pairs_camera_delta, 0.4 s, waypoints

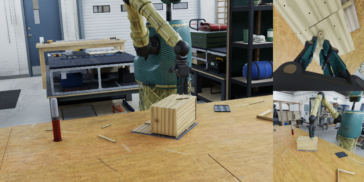R 252 -1 1823, 5 97 22, -23 -21 95, 18. Base. Camera 626, -5 -97 -22

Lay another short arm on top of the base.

position x=+1 y=-3 z=-1 rotation rx=+0.1 ry=-0.1 rz=+0.0 grip=+8 | base forward=+0 left=+0 turn_left=+0.0
